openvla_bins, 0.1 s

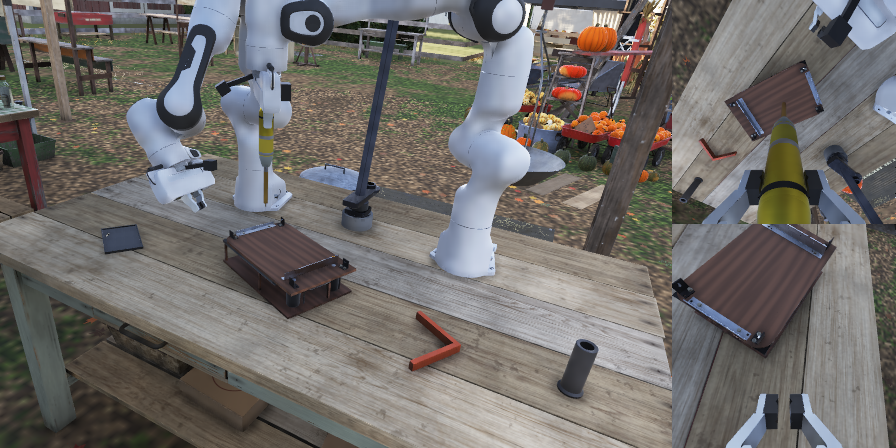R -348 -47 1161, 50 86 9, -30 27 -91, 9. L -157 -235 1035, -7 90 42, -25 -43 87, 34. Camera 648, 8 -90 -43

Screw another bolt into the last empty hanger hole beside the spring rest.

113 127 134 130 113 137 31 123 125 137 128 128 128 0
